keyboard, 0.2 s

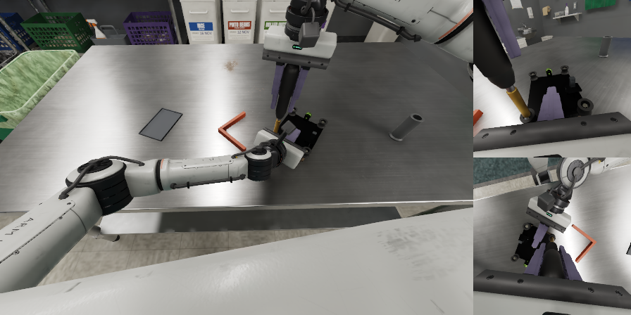R 122 306 378, 1 100 1, -95 0 32, 34. L 195 436 392, 57 40 72, 78 0 -62, 0. Camera 480, 0 83 56, 100 0 0

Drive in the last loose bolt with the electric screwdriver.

R> a2 s1 x10
